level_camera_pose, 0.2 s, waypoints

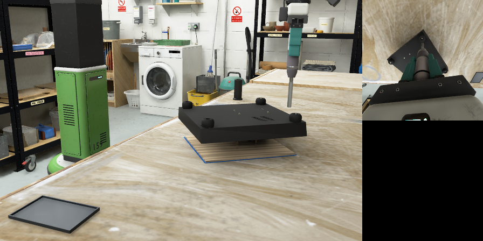R 306 77 1032, -1 100 0, -21 0 -98, 31. Base. Camera 375, 0 26 97, 100 0 0
R576519508499600500479500402031 B500500500

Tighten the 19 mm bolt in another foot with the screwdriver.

R577519508498600500478500402000
